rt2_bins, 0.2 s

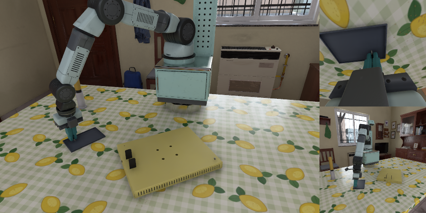R 409 -406 778, -8 -13 -99, 87 -49 0, 6. Camera 1001 154 1282, -85 -25 -46, -26 96 -4

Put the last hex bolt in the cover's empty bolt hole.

0 128 129 132 128 128 126 254
